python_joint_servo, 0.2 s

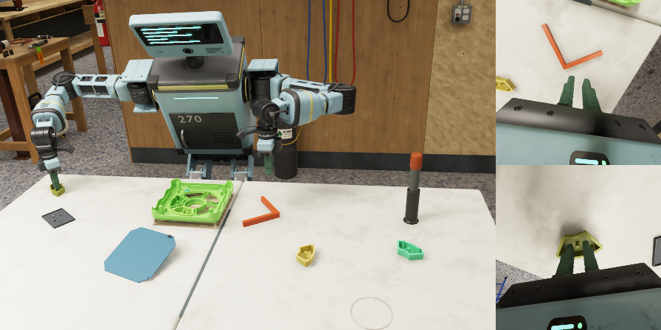R joints 96 100 -87 111 -93 70 -122, 332 -556 33, 0 0 -100, 73 68 0, 17. L joints 119 63 -83 120 92 -96 -37, 439 299 158, -1 1 -100, -100 6 1, 16. Torso joints 366. Base. Camera 1893 494 868, -89 -16 -42, -15 99 -7
right.servo_j([1.675, 1.745, -1.513, 1.932, -1.628, 1.221, -2.128])
right.gripper.move(0.017)
left.servo_j([2.072, 1.107, -1.453, 2.094, 1.613, -1.671, -0.645])
left.gripper.move(0.016)
torso.move(0.366)
base.move(0.000, 0.000, 0.000)

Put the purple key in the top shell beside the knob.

right.servo_j([1.657, 1.737, -1.530, 1.921, -1.638, 1.188, -2.126])
